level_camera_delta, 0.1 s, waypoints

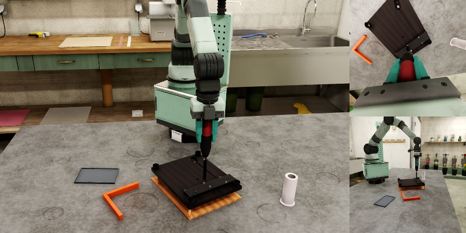R 97 477 926, 1 100 0, 100 -1 8, 34. Camera 712, 0 40 92, 100 0 0

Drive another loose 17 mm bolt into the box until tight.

R512493484500501500468
